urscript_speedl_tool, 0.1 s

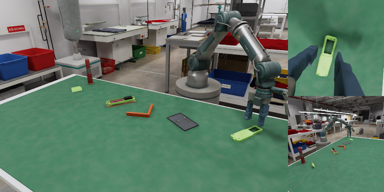R 523 524 790, 5 99 -9, 45 -10 -89, 52. Base. Camera 588, -1 43 90, 100 2 0

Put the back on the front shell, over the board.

speedl(in_tool([-0.003, -0.004, 0.074, 0.00, 0.00, 0.00]), a=5)
rq_move(109)
set_base([0.000, 0.000, 0.00])
